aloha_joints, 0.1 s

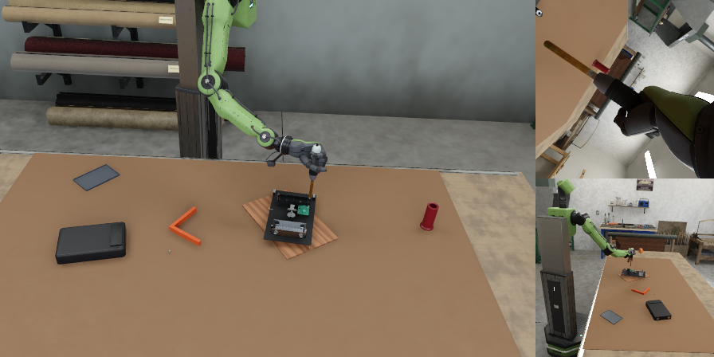R joints 5 40 62 18 -49, 579 -553 1015, 72 -69 -5, 69 72 -3, 0, tips 35 64 103, 20 38 67, 6 37 67, -10 35 60. Torso joints 859. Base. Camera 772 -1868 1953, -22 77 -60, 95 31 4
[0.086, 0.702, 1.074, 0.310, -0.864, 0.00, 0.035, 0.064, 0.103, 0.020, 0.038, 0.067, 0.006, 0.037, 0.067, -0.010, 0.035, 0.060, 0.859, 0.000, 0.000, 0.000]

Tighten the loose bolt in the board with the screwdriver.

[0.092, 0.691, 1.056, 0.317, -0.876, 0.00, 0.034, 0.065, 0.102, 0.020, 0.045, 0.058, 0.005, 0.047, 0.060, -0.010, 0.044, 0.053, 0.859, 0.000, 0.000, 0.000]
